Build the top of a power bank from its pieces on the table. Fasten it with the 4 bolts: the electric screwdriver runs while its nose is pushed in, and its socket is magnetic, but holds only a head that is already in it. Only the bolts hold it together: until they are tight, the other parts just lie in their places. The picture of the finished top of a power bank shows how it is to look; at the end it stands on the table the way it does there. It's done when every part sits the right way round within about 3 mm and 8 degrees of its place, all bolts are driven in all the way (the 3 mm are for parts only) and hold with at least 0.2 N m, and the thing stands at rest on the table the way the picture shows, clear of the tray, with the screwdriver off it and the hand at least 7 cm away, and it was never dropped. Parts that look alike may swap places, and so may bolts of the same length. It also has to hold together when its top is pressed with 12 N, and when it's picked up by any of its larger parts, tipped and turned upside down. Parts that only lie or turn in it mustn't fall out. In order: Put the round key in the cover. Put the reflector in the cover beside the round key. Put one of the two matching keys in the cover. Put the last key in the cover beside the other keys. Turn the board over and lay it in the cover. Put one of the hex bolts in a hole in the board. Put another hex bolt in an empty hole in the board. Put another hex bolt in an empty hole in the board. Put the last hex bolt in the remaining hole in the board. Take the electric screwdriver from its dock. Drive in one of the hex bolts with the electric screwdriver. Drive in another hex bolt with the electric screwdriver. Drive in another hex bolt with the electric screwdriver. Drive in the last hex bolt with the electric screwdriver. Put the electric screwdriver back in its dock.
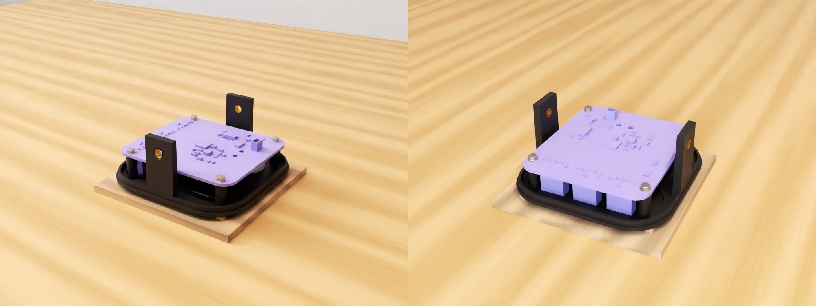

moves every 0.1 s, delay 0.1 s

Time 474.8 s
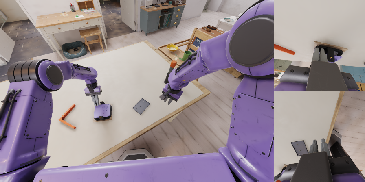C553 R550636332500600501576500435016e547512284 L431653337505586449599503516006e431549304

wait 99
L500500500
L499493500500501499500
L498485499500503497500
L496476497501512489500
L494472493502522479500
L492473490503532470500
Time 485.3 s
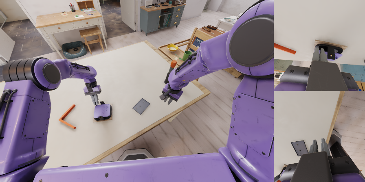C553 R550636332500600501576500435016e547512283 L431649337507586449599499511006e428545302

L490477489504537464500
L490484489506540461500
L490489489508541460500
L489493488510541459500
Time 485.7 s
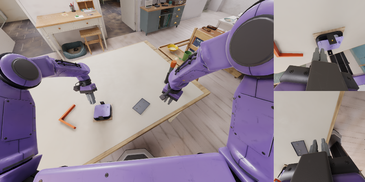C553 R550636332500600501576500435016e547512284 L428642334518583448590464474006e415543298

L489495489512540459500
L488497489514540459500
L488498489516539459500
L488498489518538459500
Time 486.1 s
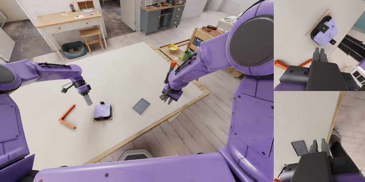C553 R550636332500600501576500435016e547512284 L424641330531579447550439438006e402546293

L489499489520537459500
L489501488521536459500
L489503488523535459500
L488508487525535459500
